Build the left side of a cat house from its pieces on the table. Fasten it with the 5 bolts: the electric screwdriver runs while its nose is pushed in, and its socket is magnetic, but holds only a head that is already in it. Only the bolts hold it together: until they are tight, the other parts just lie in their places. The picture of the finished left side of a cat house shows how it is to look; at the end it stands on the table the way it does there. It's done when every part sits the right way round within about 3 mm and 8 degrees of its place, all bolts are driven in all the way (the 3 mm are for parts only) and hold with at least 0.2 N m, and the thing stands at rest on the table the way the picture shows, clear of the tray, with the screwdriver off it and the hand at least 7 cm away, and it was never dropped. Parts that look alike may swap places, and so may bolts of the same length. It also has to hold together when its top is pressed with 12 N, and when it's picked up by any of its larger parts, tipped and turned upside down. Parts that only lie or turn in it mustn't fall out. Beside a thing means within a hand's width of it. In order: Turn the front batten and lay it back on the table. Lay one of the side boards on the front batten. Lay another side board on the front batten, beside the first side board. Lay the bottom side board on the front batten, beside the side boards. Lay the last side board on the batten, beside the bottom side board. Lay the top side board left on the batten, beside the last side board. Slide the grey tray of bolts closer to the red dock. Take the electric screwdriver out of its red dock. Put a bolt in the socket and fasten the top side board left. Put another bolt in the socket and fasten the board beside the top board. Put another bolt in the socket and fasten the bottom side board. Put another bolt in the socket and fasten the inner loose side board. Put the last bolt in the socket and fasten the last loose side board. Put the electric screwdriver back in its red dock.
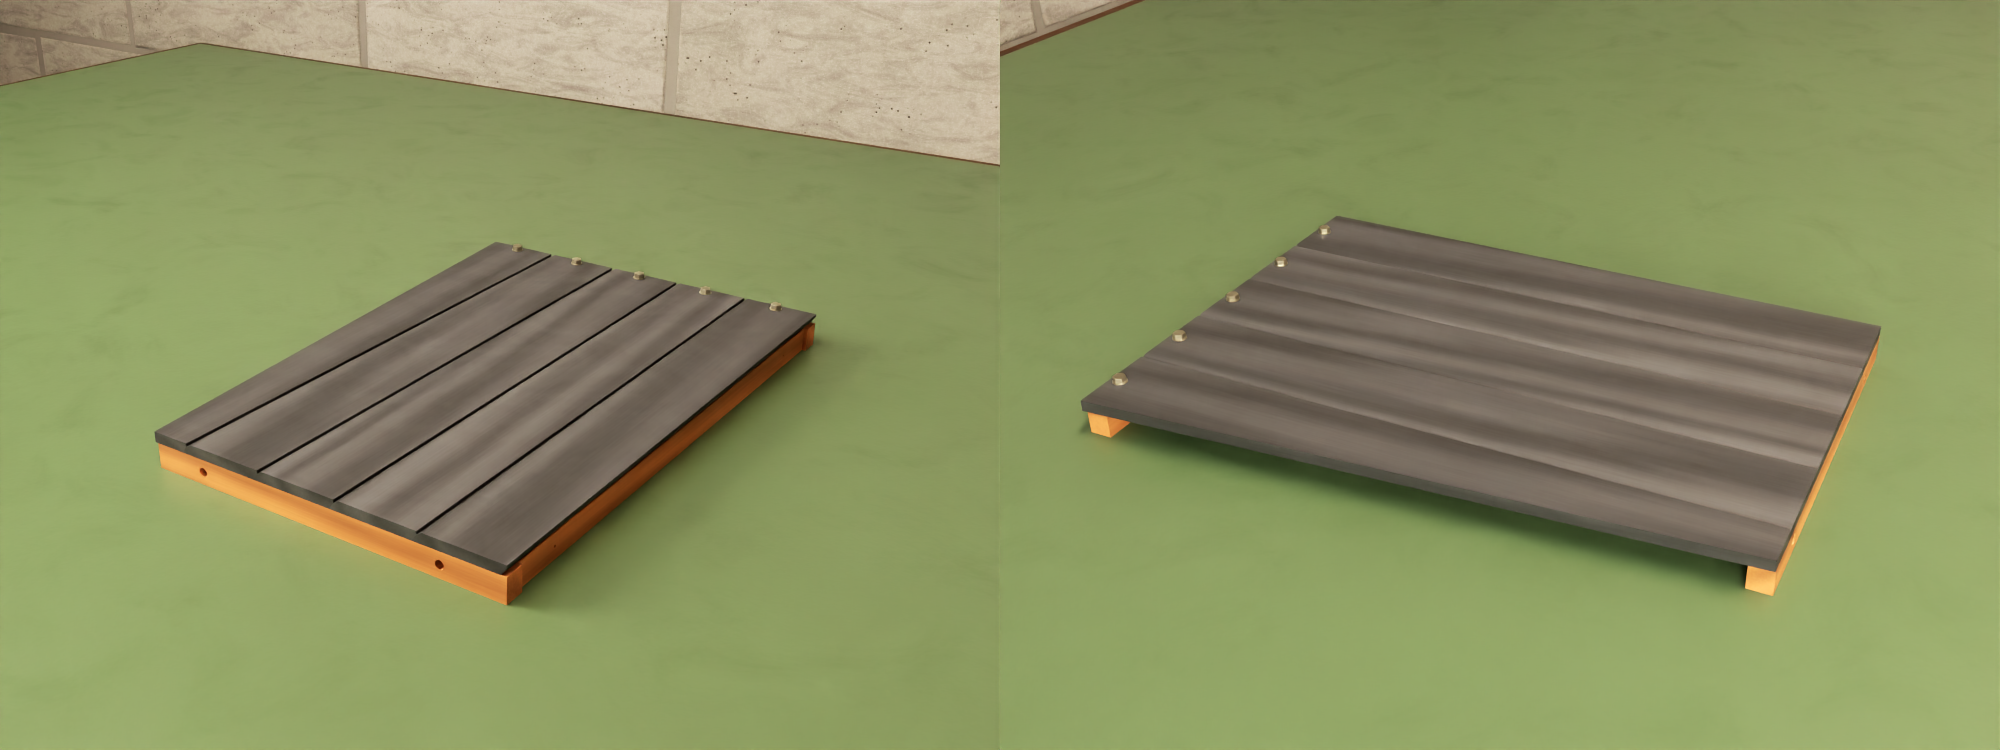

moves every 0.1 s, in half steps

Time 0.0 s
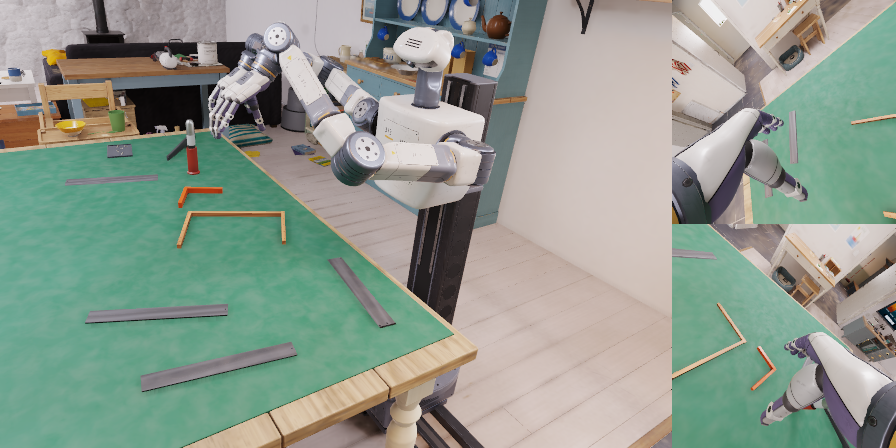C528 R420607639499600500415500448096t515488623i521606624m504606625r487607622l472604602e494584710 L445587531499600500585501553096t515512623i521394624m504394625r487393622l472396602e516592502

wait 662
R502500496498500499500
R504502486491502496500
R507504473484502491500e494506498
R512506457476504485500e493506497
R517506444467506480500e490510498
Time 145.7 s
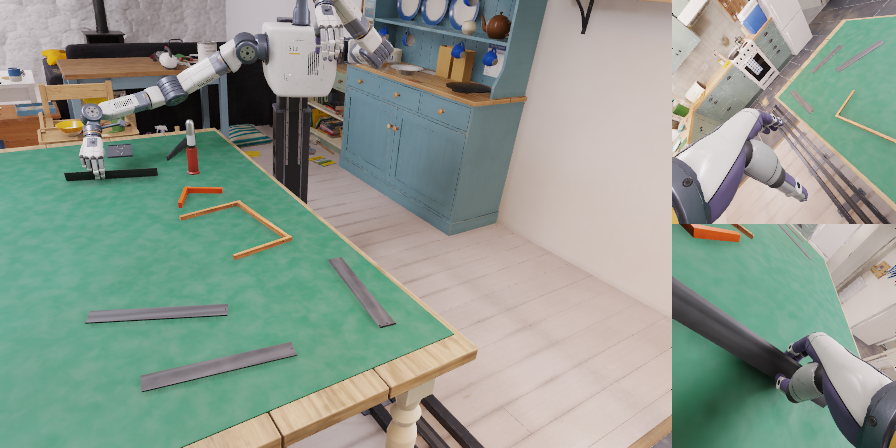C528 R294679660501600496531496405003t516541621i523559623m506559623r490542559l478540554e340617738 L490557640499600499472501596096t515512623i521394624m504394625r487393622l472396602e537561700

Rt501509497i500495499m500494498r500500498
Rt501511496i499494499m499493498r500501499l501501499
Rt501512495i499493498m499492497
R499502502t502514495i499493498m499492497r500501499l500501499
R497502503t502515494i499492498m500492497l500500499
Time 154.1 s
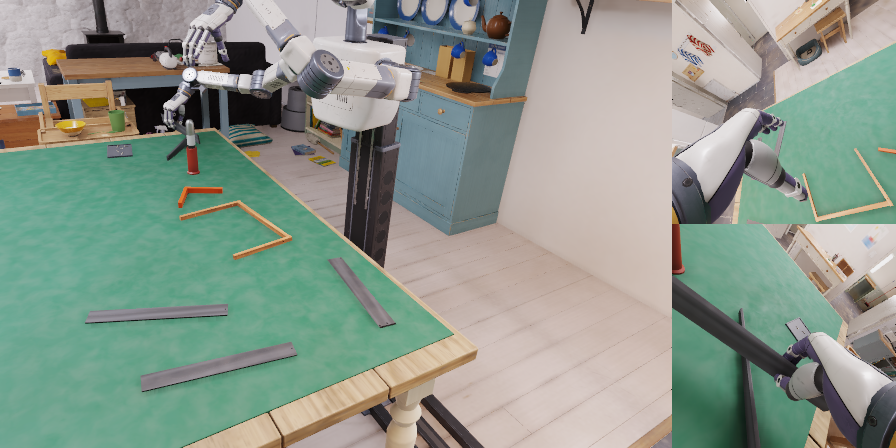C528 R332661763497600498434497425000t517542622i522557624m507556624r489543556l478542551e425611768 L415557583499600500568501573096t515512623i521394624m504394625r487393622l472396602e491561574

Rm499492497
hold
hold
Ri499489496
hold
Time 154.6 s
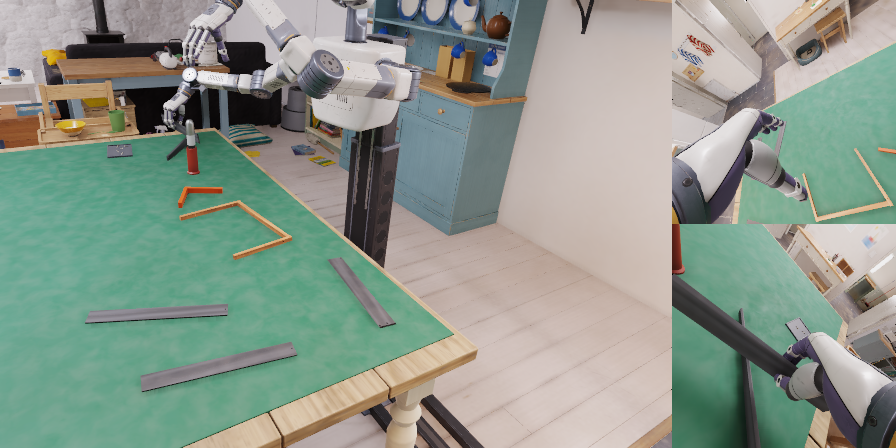C528 R332661763497600498434497425000t517542623i523557624m507556624r489543556l478542551e426611768 L415557583499600500568501573096t515512623i521394624m504394625r487393622l472396602e491561574

hold
hold
hold
Lm500501500
Li498500500m500515500r500508501l500501501
Li496500500m500547485r500538496l502520507
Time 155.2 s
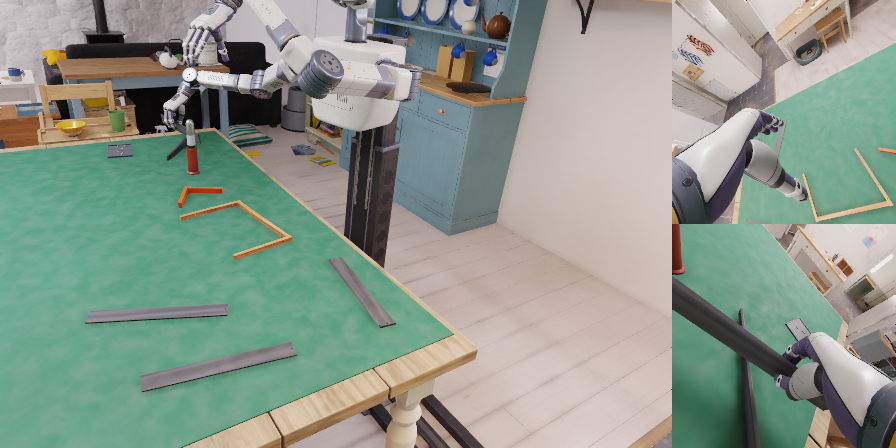C528 R332661763497600498434497425000t517542623i523557625m507556624r489543556l478542551e426611768 L415557583499600500568501573096t515512623i521394624m504398625r487395622l472396602e491561574

Li495500500m501555465r502563471l505552498
Lm502542453r502554450l507563471
Li498500500m502518464r502527451l505542452
Lr501505473l502514464
Ll500499482
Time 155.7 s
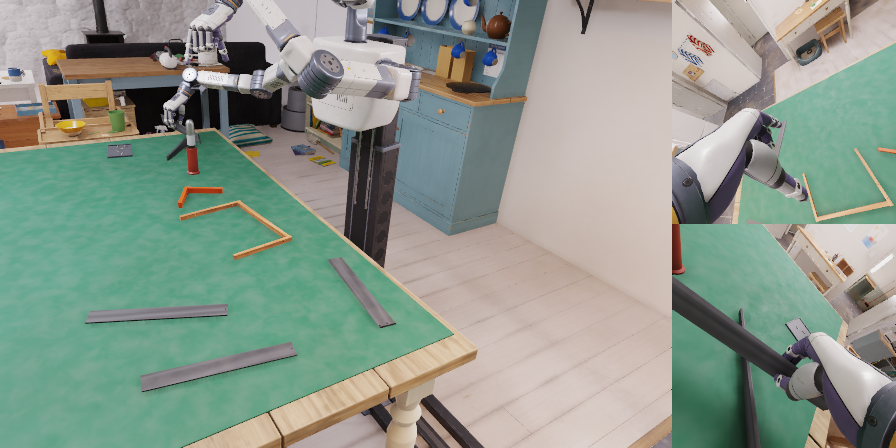C528 R332661763497600498434497425000t517542623i523557625m507556624r489543556l478542551e426611768 L415557583499600500568501573072t515512623i516395624m506456575r490460568l478462564e491561574

Lr501500498l500499496
Rm499492495 Lr500500498l500499497
Ll501500498
hold
Rm499492496
hold
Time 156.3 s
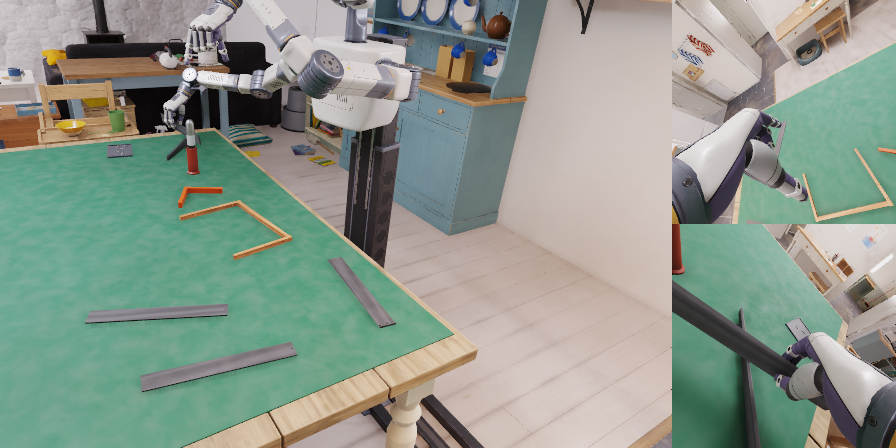C528 R332661763497600498434497425000t517542623i523557625m507556624r489543556l478542551e426611768 L415557583499600500568501573072t515512623i516395624m506457575r490460566l479461560e491561574

hold
hold
hold
hold
hold
hold
hold
hold
hold
hold
hold
hold
Rm499492497
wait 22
R503500499 L503500499t500494502i500506502
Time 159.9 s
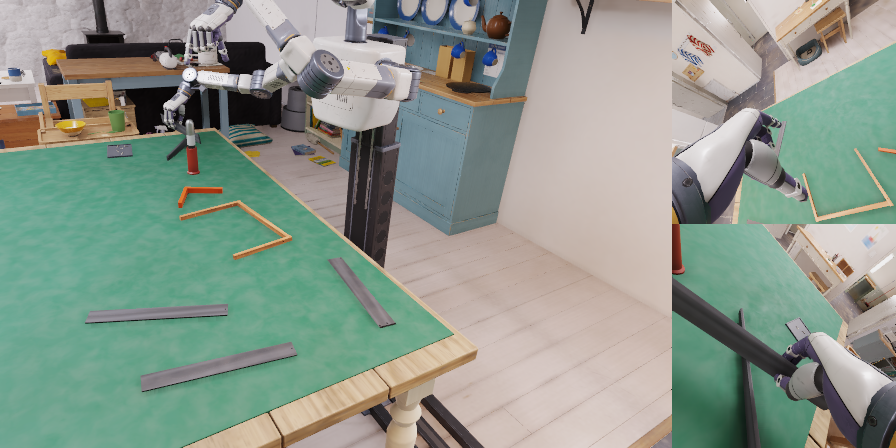C528 R332661763497600498434497425000t517542622i523557625m507556624r489543556l478542551e426611768 L415557583499600500568501573072t515512623i516395624m506457575r490460566l479461560e491561574

R509496493501500498500 L511502494499500502500t500488501i500511501
R523494486 L524504489497502503500i500512501e524502473
R541488476502502494500 L544508478496504505500t500489499i500511496e549498451
R556482465501502492500 L562510466496504505500t500491495i500512489e573494436
R571476456502502490500 L582512457493506506500t500489489i500509489e597490426
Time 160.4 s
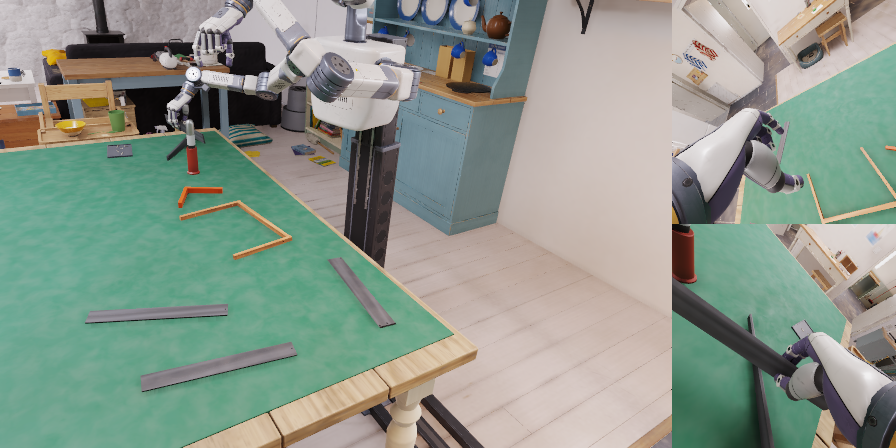C528 R338660759500600499434499425000t517542622i523557625m507556624r489543556l478542551e433614771 L421558580496600497569504572049t515498624i516411623m506457575r490460566l479461560e500561565

R582476450503502488500 L592516452492508508500t500491486i499504492e619486425
R587476448504504486500m499491496 L597516452492508508500t500497493i500502494e634480431
R588476446502504486500 L596518454492506508500t500499498i500502498e636482445
R586476446502502486500 L594518458492508508500t500496499i501505497m500500498r500499499l500500499
R586478446504502486500m499492496 L588528466491508507500t500498497i500501499m500500499r500499500l500499500
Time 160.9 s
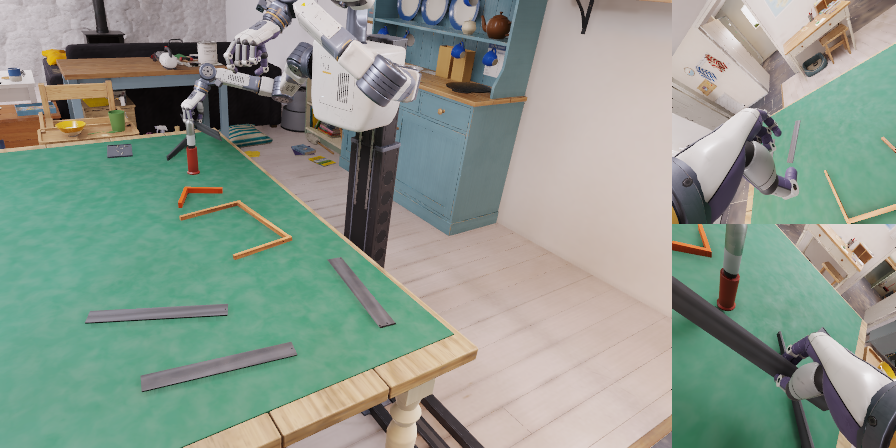C528 R361653745511599502432509427000t517542622i523557625m507556624r489543556l478542551e448618777 L446563567488599490573515566033t516487612i516420611m506457574r490460566l479461559e532559549

R580478441504502486500 L571538480490508509500l500499500
R576482434502502486500 L556556496490508509500m500500501r500500501l500500501e583542483
R570490428502502486500e520496504 L541572515489510511500
R567494420504504486500 L531584530486510512500i500499500
R563496414504504486500 L522592540486512512500
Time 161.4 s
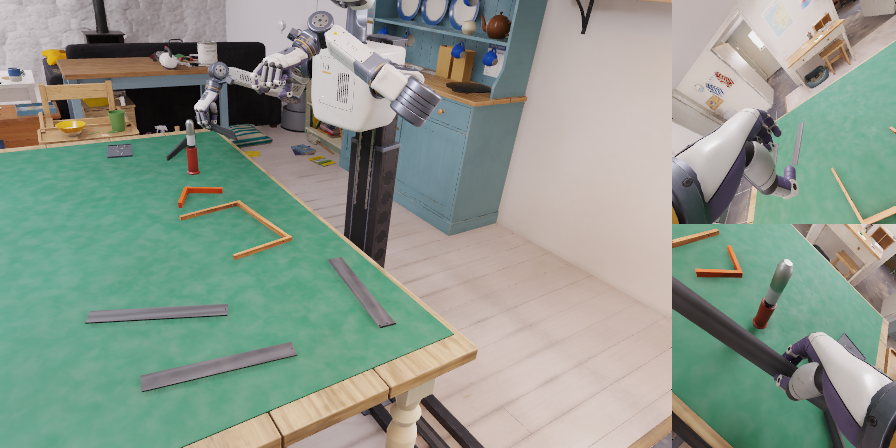C528 R379649731520598505432518429000t517542622i523557625m506556624r489543556l478542551e456618779 L459575567480596482576527559032t516486609i516421610m506457574r490460566l479461560e552569545

R562500411502502486500 L519598543488510512500
R557496411502502486500 L513594545489510511500e516572503
R557496411504502486500 L508594551489510511500
R557496411504504486500 L495588552489508511500
R553498421503502488500 L487564540492506508500
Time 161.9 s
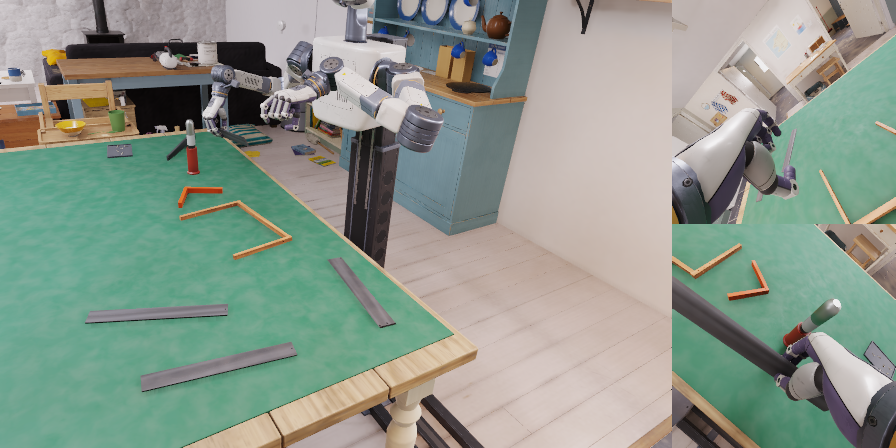C528 R396648706532594508432529432000t517542622i523557625m506556624r489543556l478542551e450617777 L462601579467591473577542548033t516486609i516420610m506457574r490460566l479461560e555586546

R532498451 L489530521
R512500483
R500500500498502499500
hold
Rt501519492
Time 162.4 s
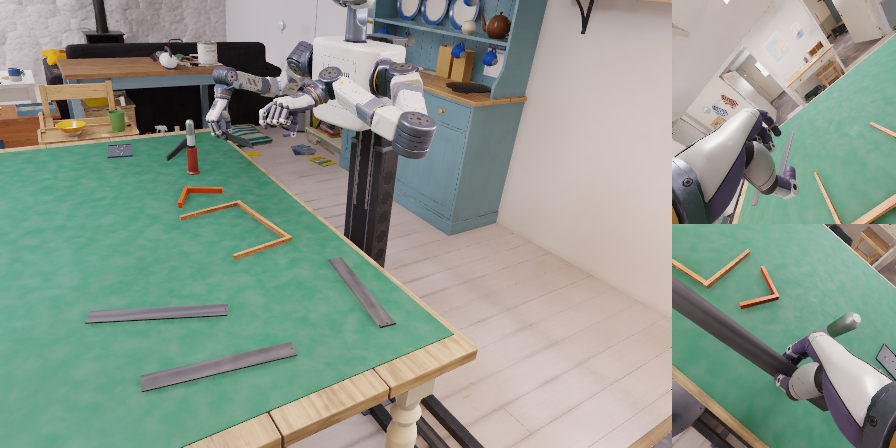C528 R401648700536593508433531433000t517542622i523557625m506556624r489543556l478542551e447617777 L460604582465590472577544546033t516486609i516420610m506457574r490460566l479461560e553589547

hold
hold
Ri498489495
hold
hold
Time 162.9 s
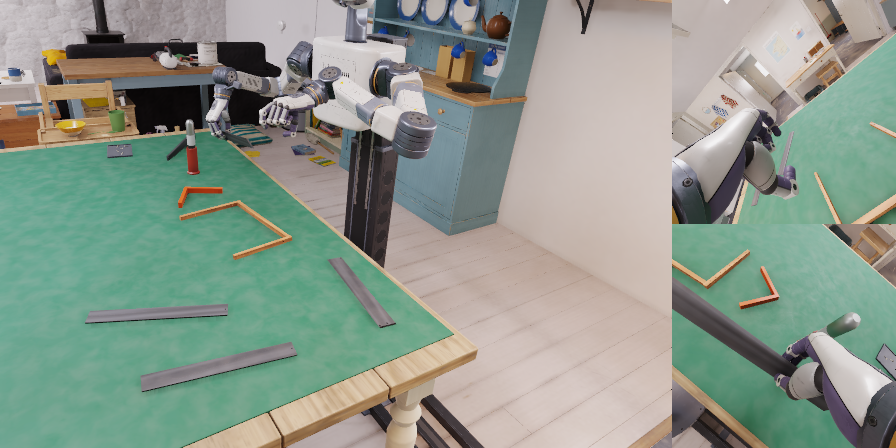C528 R401648700536593507433531433000t516542623i523557625m506556624r489543556l478542551e447617777 L460604582465590472577544546033t516486609i516420610m506457574r490460566l479461560e553589547

hold
hold
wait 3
R502502496 L498504504
R505508489501500498500t501519491 L493512510
R508518477 L486524522497502501500
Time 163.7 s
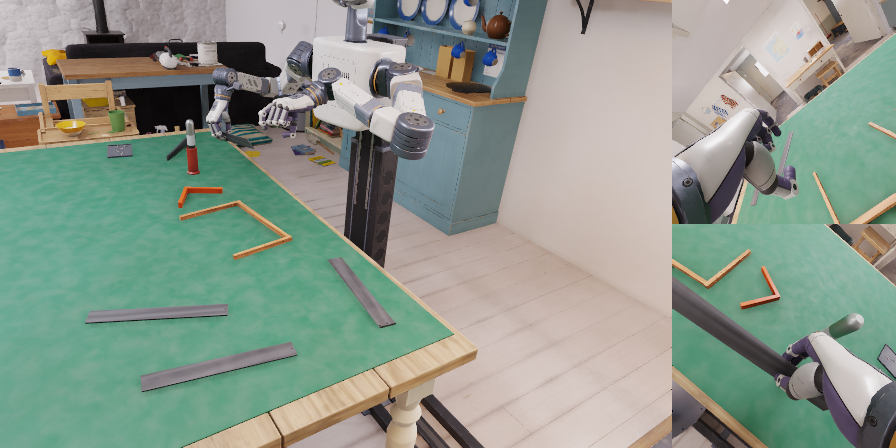C528 R401649699536593508433532433000t516542623i523557624m506556624r489543556l478542551e447617776 L460606583465590472577544546033t516486609i516420610m506457574r490460566l479461560e552590547

R512532462502500496500 L478538536497504503500
R518546447501502494500 L468552549496504505500
R523556431501502492500 L461566562494504504500e424550524
R526556424502502490500 L456572568493504506500
R528552419502502490500 L455574574493504506500
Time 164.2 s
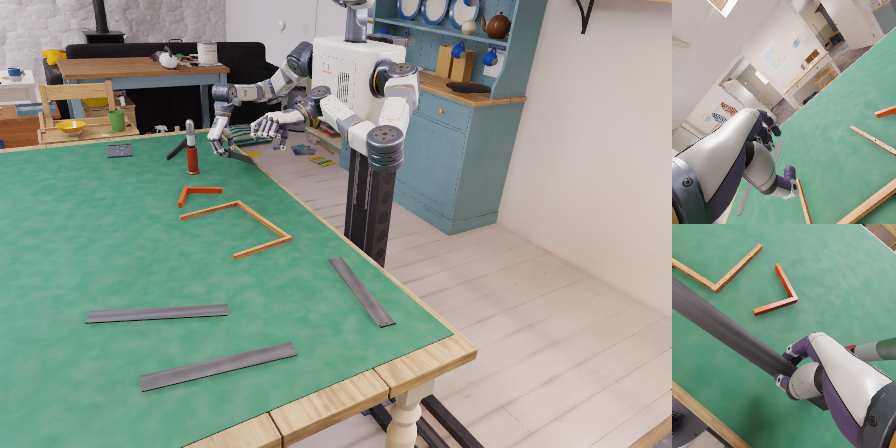C528 R407661683542590509435537434000t516542623i523557624m506556624r489543556l478542551e437618772 L451621597461587469577549541033t516486609i516420610m506457574r490460566l479461560e536601551

R530542415502504490500 L456574573493506506500e429558544
R531530411502504490500 L458574573493506506500
R533520408502504490500 L458574573493506506500e439550552
R534512406502502490500 L457576575495506507500
R534504406502502490500 L457572571495506507500e448544556
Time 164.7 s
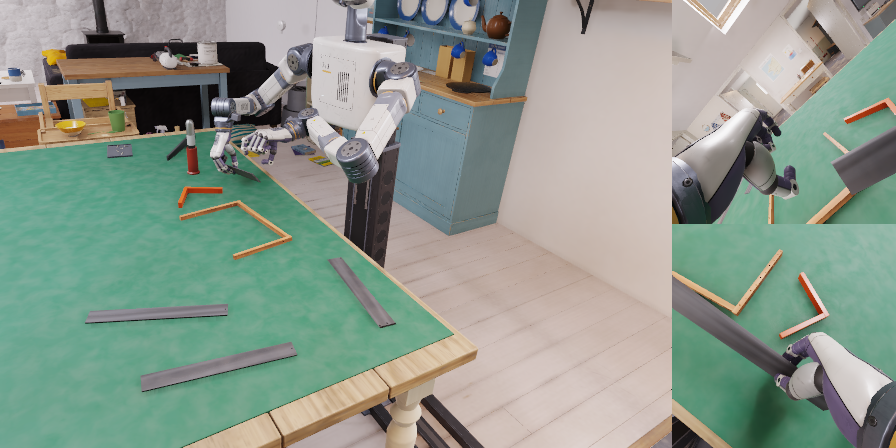C528 R415667661550586511437545437000t516542623i523557624m506556624r489543556l478542551e425627754 L439639615455583466576555534033t516486609i516420610m506457574r490460566l479461560e520615564

R533494408502502490500 L463566562496504505500
R533482408500504489500 L470550550496504505500
R532468409500504489500 L478536536
R530460415502502490500 L486522522497502501500
R526458424501502492500 L493512510
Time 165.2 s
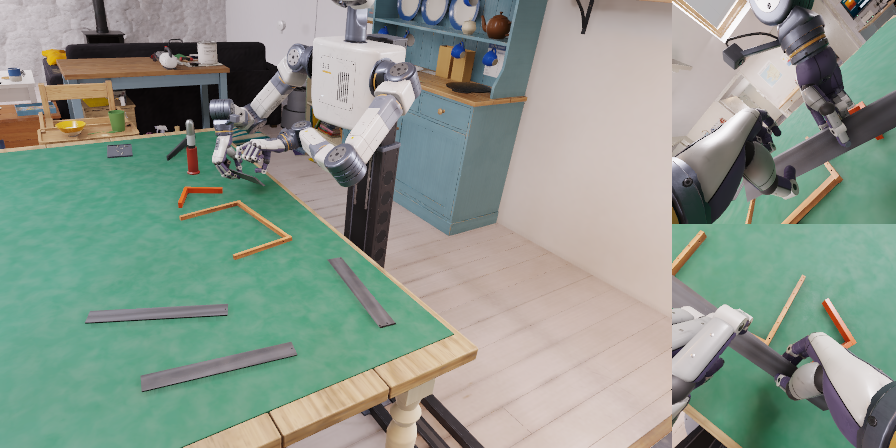C528 R423661638558581511440552439000t516542623i523557624m506556624r489543556l478542551e420638729 L433649625453581465575558531033t516486609i516420610m506457574r490460566l479461560e512623574

R521466440501502492500
R515476459
R508484475e489496469
R505492489501500498500
hold
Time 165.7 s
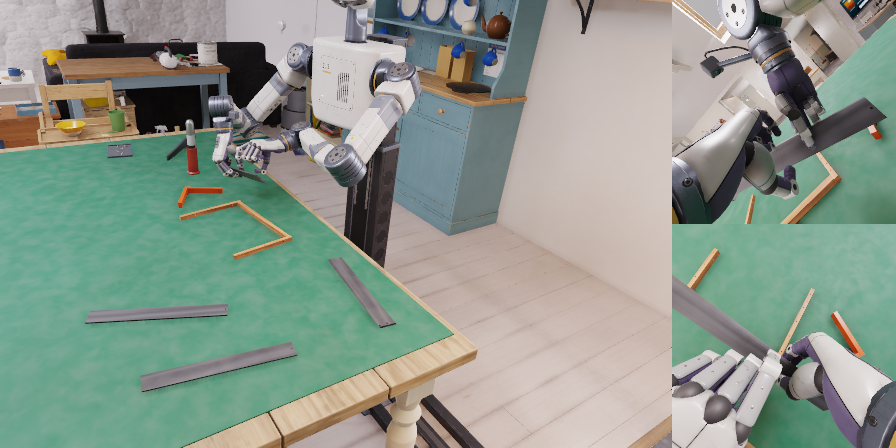C528 R426656630561579511441554440000t516542623i523557624m506556624r489543556l478542551e417638717 L433649626453581465575558531033t516486609i516420610m506457574r490460566l479461560e512623575

R500500500
hold
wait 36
L497504497499502502500
L493508495e501494494
L489514489498502504500
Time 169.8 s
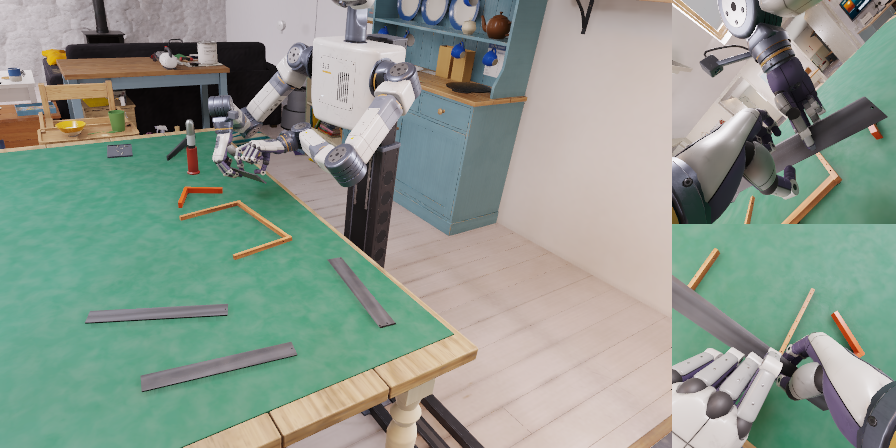C528 R426656630561578511441554440000t516542623i523557624m506556624r489543556l478542551e417638717 L433650625452580465575558530033t516486609i516420610m506457574r490460566l479461560e512623574

L485516489498504504500
L486518487498504504500
L489514489
Ri498489496 L492512492
Rm499491495 L495508496
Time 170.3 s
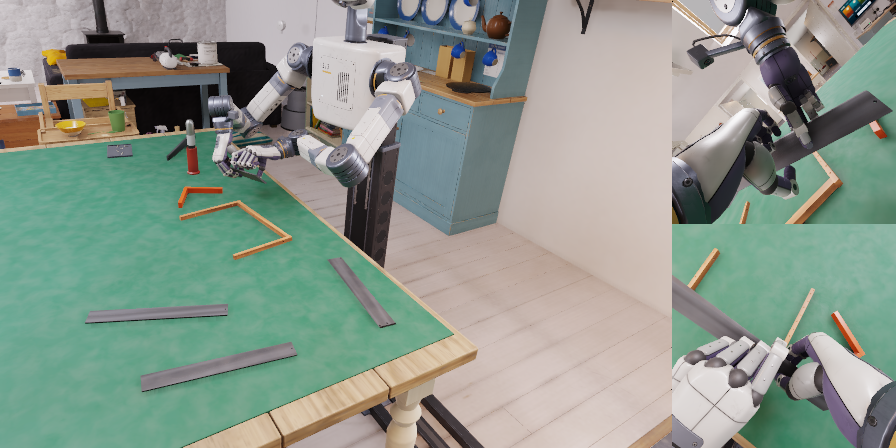C528 R426656630561579511441554440000t516542623i523557624m506556624r489543556l478542551e417638717 L429654622449579465575561528033t516486609i516420610m506457574r490460566l479461560e513622573

hold
hold
L500500500
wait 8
Rt500518491
hold
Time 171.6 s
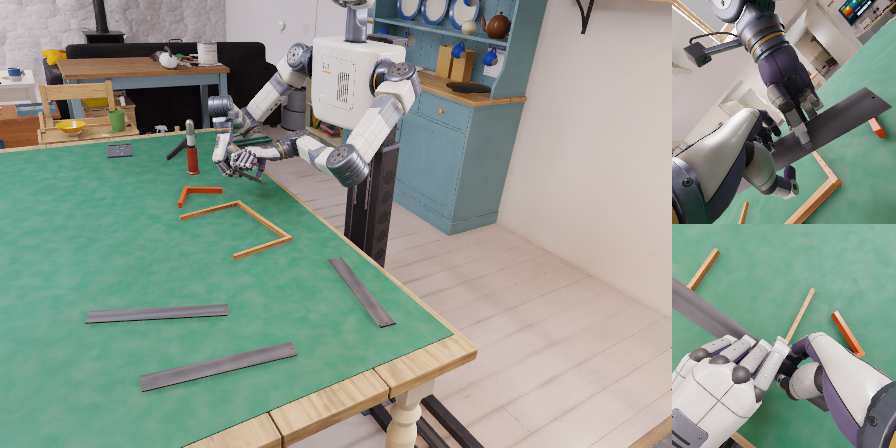C528 R426656630561578511441554440000t516542622i523557625m505556624r489543556l478542551e417638717 L429654622449579465575560528033t516486609i516420610m506457574r490460566l479461560e514622573

hold
hold
Rt501519492m500492496
hold
hold
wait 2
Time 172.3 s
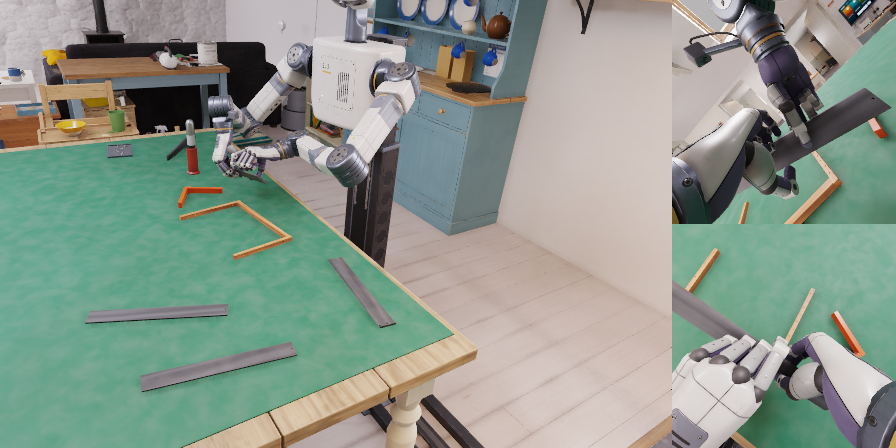C528 R426656630561578511441554440000t516542623i523557625m506556624r489543556l478542551e417638717 L429654622449579465575560528033t516486609i516420610m506457574r490460566l479461560e514622573

hold
Rt501519491
hold
hold
hold
hold
hold
Ri498488495
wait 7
Ri497488495
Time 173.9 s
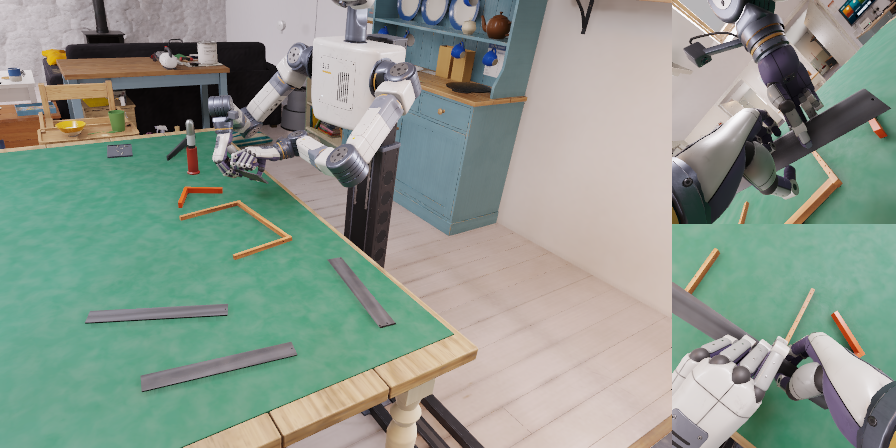C528 R426656630561578511441554440000t516542623i524556625m506556624r489543556l478542551e417638717 L429654622449579465575560528033t516486609i516420610m506457574r490460566l479461560e514622573

hold
hold
Ri498488495
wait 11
Lt501491497i501510497
Lt500499500i500502499l500500499
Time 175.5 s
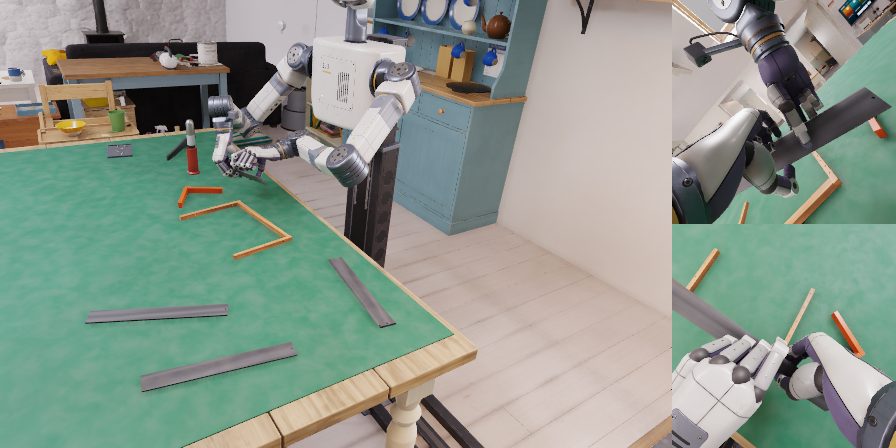C528 R426656630561578511441554440000t516542623i523557625m506556624r489543556l478542551e417638717 L429654622449579465575560528027t516482608i516425609m506457574r490460566l479461560e514622573

Lt500497500i500504499m500500498r500500498l500500498
Lm500500497r500500497l501500497
Lt501496497i501504497m500500497
Lm500500497r500500497l501500497
Li500502498m500500497
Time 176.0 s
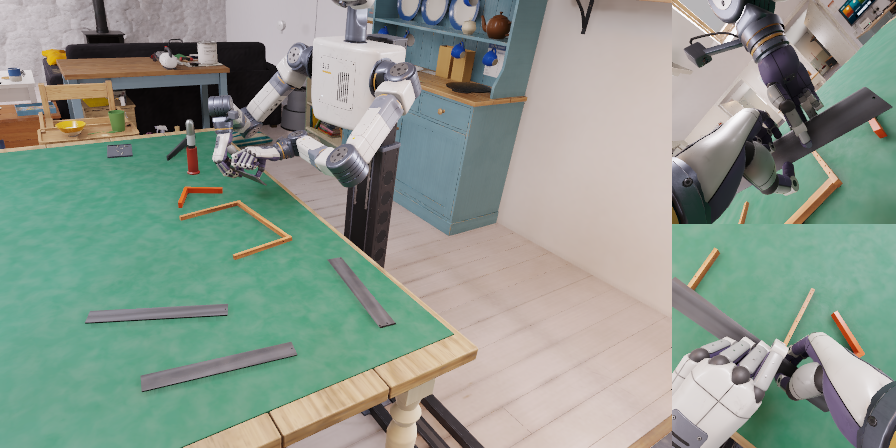C528 R426656630561578511441554440000t516542622i523557625m506556624r489543556l478542551e417638716 L429654622449579465575560528025t516481607i517426607m506457570r490460562l479461556e514622573

Lt500495499i500503500m500500497r500499498l500499498
Li500504500r500499498
Lm500499498r500499498l500499498
Lt501494499i501506499m500500497r500499498
Lt501493498i501506498m500500497r500499498l500499498
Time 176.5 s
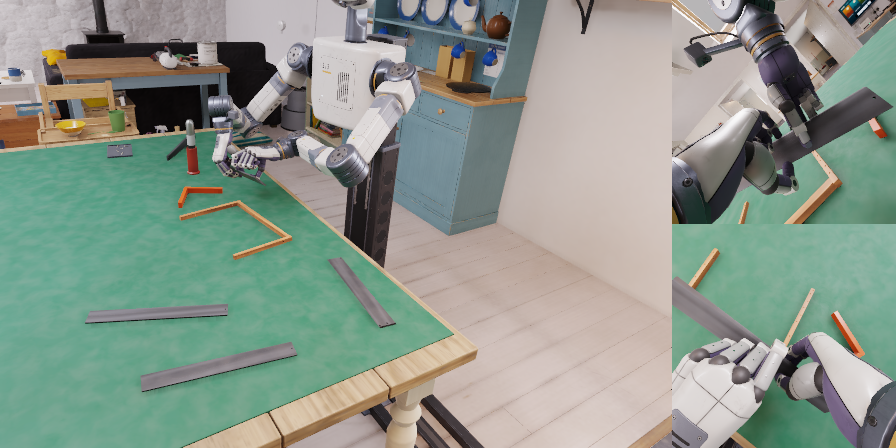C528 R426656630561578511441554440000t516542622i523557625m506556624r489543556l478542551e417638716 L429654622449579465575561528025t516481607i516427607m506456566r490459559l479460554e514622573

Lm500500497r500499498l500499498
Rm500492497 Lt500492498i501506498m500499498r500499498
Lm500499498r499499498l500499498
Lr499499498
hold
Rm499493496
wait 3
Rm500492496
hold
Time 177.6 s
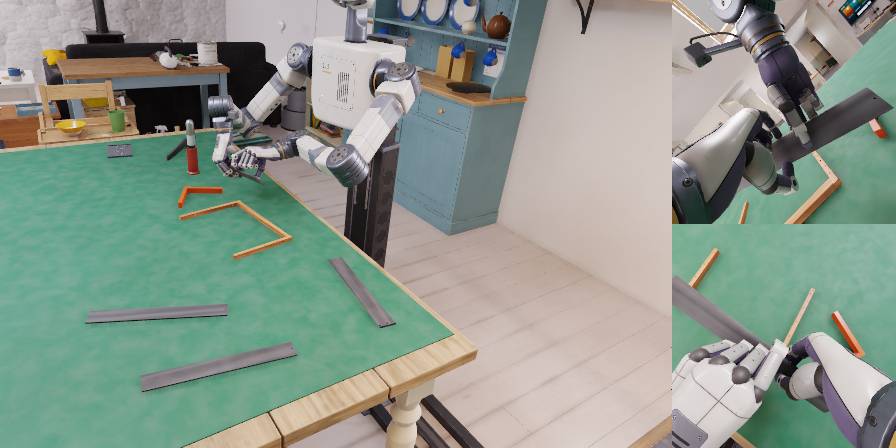C528 R426656630561578511441554440000t516542622i523557625m506556624r489543556l478542551e417638716 L429654622449579465575560528025t516481607i517427607m506455563r490457556l478458551e514622573

hold
Rm499493497
hold
hold
Rm499492496
hold
hold
hold
hold
hold
Lt501493498
hold
hold
hold
Rt501518492
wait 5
Rt501511496i499493498m500495498
Rt500502500i500499500m500499500
Rt500498500i500502500m500502500
Rt500497500i500504500m500504500
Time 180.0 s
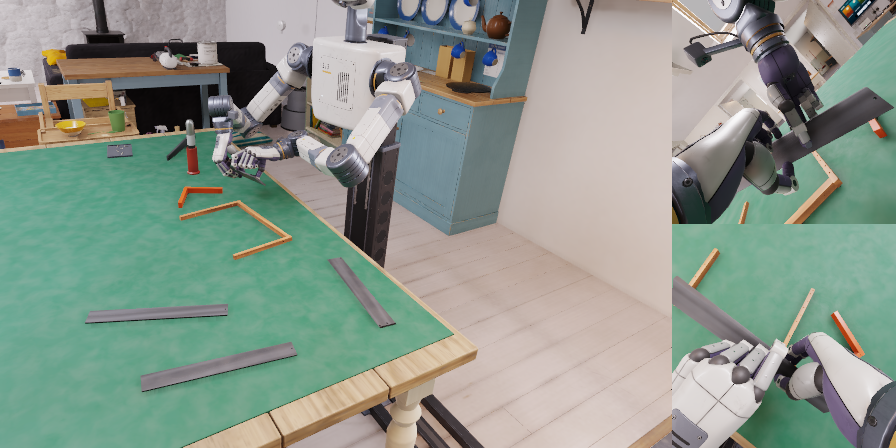C528 R426656630561578511441554440003t516540623i523559625m507558625r489543556l478542551e417638716 L429654622449579465575560528025t516481607i517427607m506455563r490457556l478458551e514622573

Rt500491500i500508500m500508500r500499501l500499501
Rt499481501i500516500m500515500r500500503l501498504
Rt499484501i501511500r500499505l500499503
Rm500507501r501497505l501498505
Rt500496500r500498505l500500503
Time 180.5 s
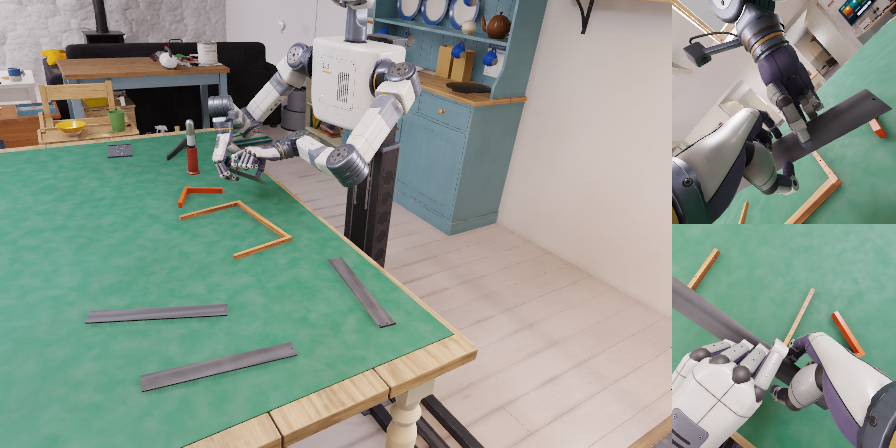C528 R426656630561578511441554440035t515522624i524573625m507573625r490541561l478540556e417638717 L429654622449579465575560528025t516481607i517427607m506455563r490457556l478458551e514622573

Rr500499504l500500503
Rr500501503l500500502
Rr500500503
Rr500500503
R497498501l501500501e490490504
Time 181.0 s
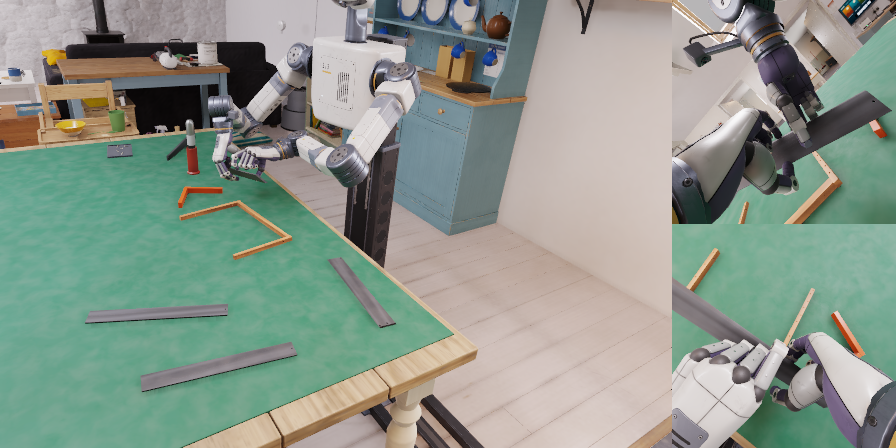C528 R426656630561579511441554440036t515521624i524573625m507572626r490540566l478540558e417638717 L429654622449579465575560528025t516481607i517427607m506455563r490457556l478458551e514622573

R492492499e478480506
R482480497e471472501
R474466495r500500499l500499501
R467458495e464464493
R469460496e461460494
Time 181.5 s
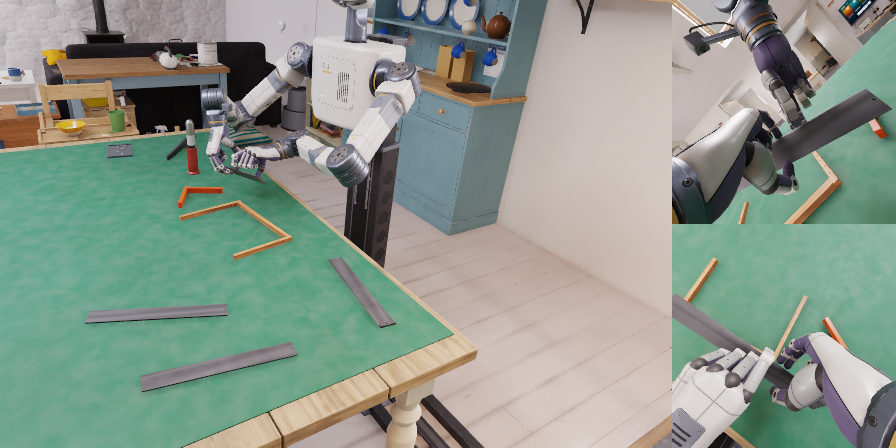C528 R421649629561579511441554440036t515521624i524573625m507572626r490540566l479539560e411632716 L429654622449579465575560528025t516481607i517427607m506455563r490457556l478458551e514622573

R474468495
R484480497
hold
R498496499
hold
hold
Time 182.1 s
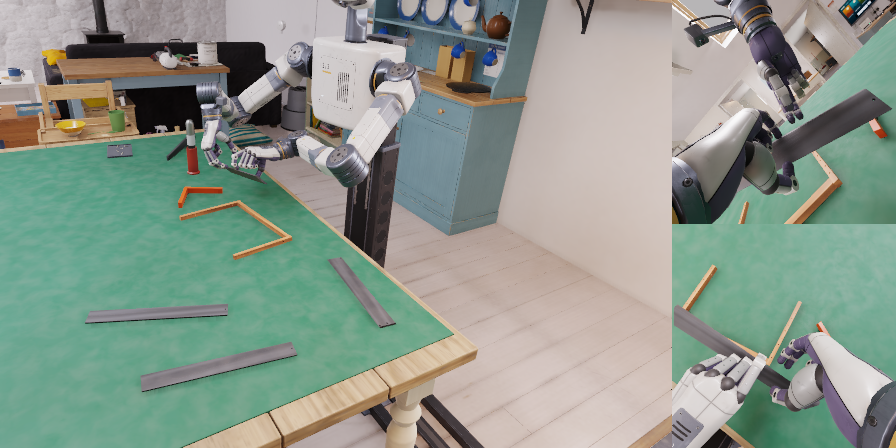C528 R418645629561578511441554440036t515521624i524573625m507572626r490540566l479539560e407628715 L429654622449579465575560528025t516481607i517427607m506455563r490457556l478458551e514622573

hold
hold
hold
hold
hold
hold
hold
hold
hold
hold
hold
hold
hold
Li501507498
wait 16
R498500499 L501500498
R495502496499496502500 L502502494501498498500
R490504493496492505500 L503506488505496493500
R483506488491488505500 L506512481510492487500
R477508483488482508500 L510516472514488482500e511496489
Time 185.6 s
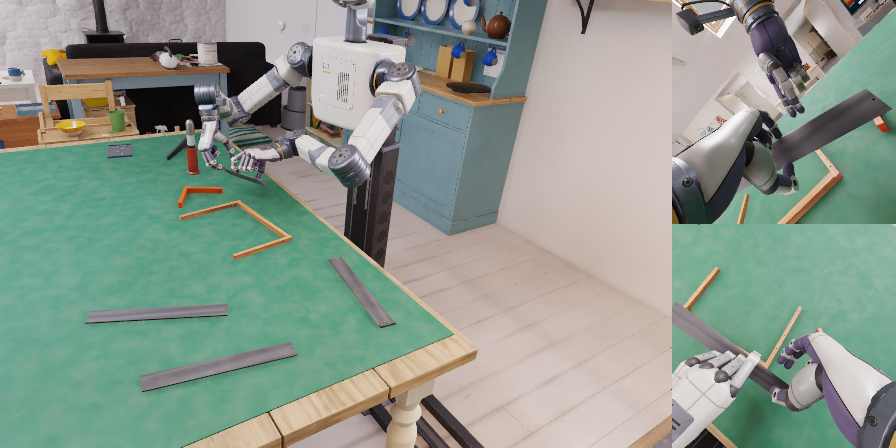C528 R415646627558581512443550435036t515521624i524573625m507572626r490540566l479539560e406628715 L430656619455583467577555533025t516481607i517427607m506455563r490457556l478458551e515623572

R470512479485476509500 L514522462518486477500
R465514474484472513500 L514524456522484474500
R463514474482470512500 L516528452523484473500
R462514473481470514500 L518528453524486473500e526492481
R462516473481470514500 L518526453525488476500
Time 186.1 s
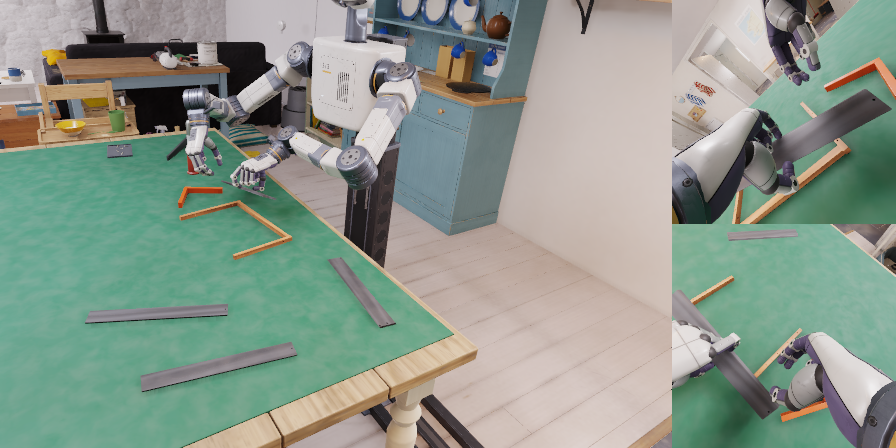C528 R406650621546588512458534416036t515521624i524573625m507572626r490540566l479539560e406627713 L435663609479596480581529552025t516481607i517427607m506455563r490457556l478458551e520622568

R462516473481470514500 L517526451529488478500
R462516473480470511500 L516528452530490480500
R460516472480470511500 L519528451530492480500
R460516472481470514500 L519528451531492483500e539488475
R461514475481470514500 L519528451531492487500
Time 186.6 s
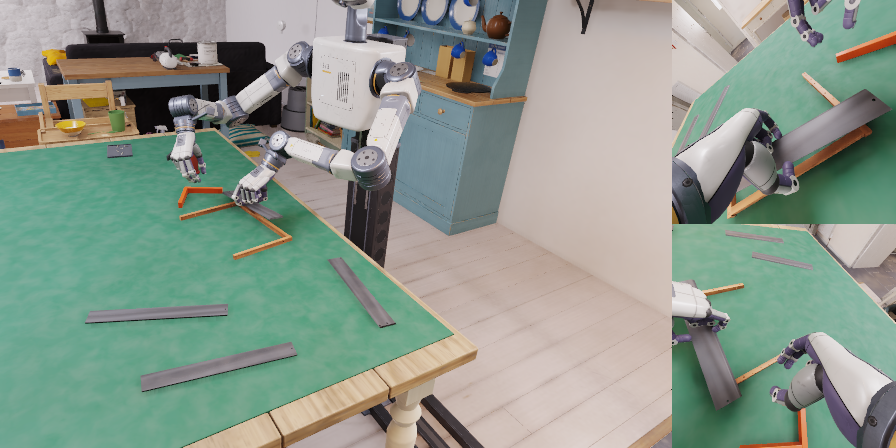C528 R395654614533594508480516403036t515521624i524573625m507572626r490540566l479539560e405627710 L440671597496600505579500562025t516481607i517427607m506455563r490457556l478458551e530620563

R461514475481470514500 L516524457528494490500
R462514473481470514500 L516522463525496493500
R462514473481470514500 L511516474518496494500
R463516475482470512500 L508512482512496497500
R463516475480470511500
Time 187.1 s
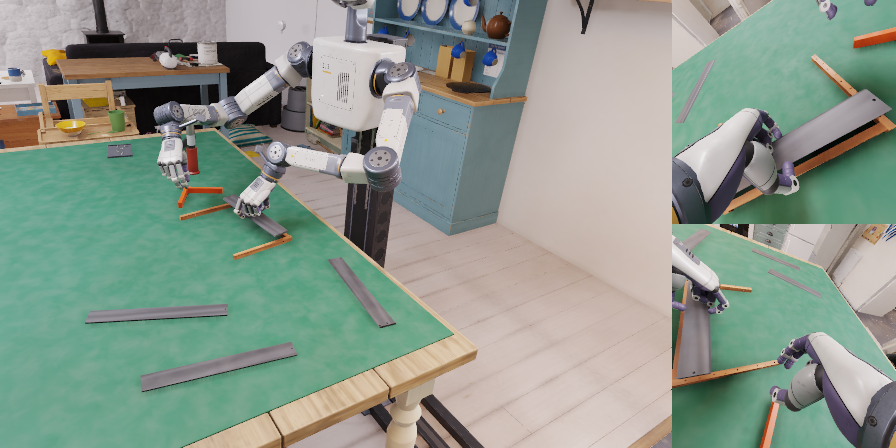C528 R385658607522598501506499400036t515521624i524573625m507572626r490540566l479539560e405626704 L443675590501598522576485564025t516481607i517427607m506455563r490457556l478458551e537618560

R463516475480470511500
R463516475481470514500
R461514475481470514500
R466514477484474513500
R469512480487478510500
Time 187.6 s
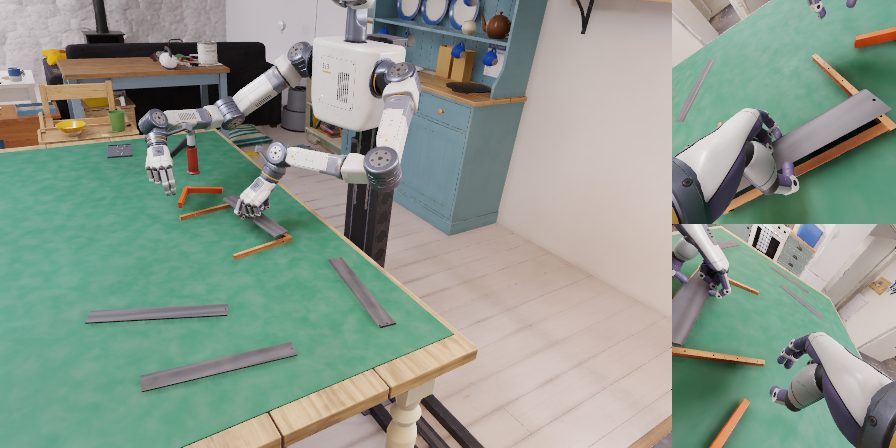C528 R376662601513599490531486406036t515521624i524573625m507572626r490540566l479539560e404624694 L443675590501598522576485564025t516481607i517427607m506455563r490457556l478458551e537618560

R479510487491484507500
R486506492493490506500
hold
R496502498499498502500
hold
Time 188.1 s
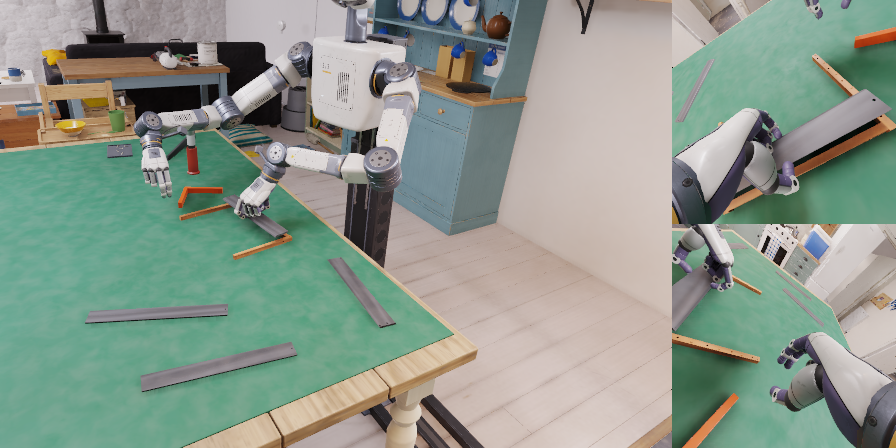C528 R373663599511598487538483409036t515521624i524573625m507572626r490540566l479539560e404623690 L443675590500598522576485564025t516481607i517427607m506455563r490457556l478458551e537618560

R500500500
hold
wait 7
Lt500493499
hold
hold
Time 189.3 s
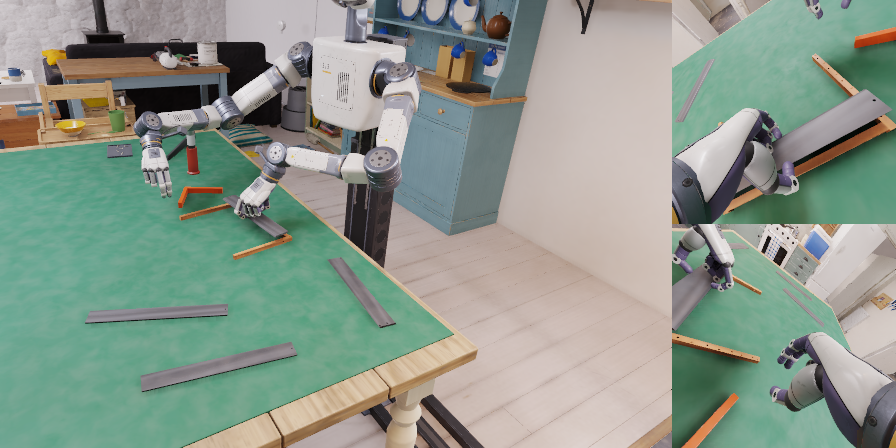C528 R373663599511599487538484409036t515521624i524573625m507572626r490540566l479539560e404622690 L443675590500598522576485564025t516481607i517427607m506455563r490457556l478458551e537618560

hold
hold
hold
hold
hold
hold
hold
hold
Lt501492498
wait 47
L502502505501500498500
L502504510502502496500
L508508512
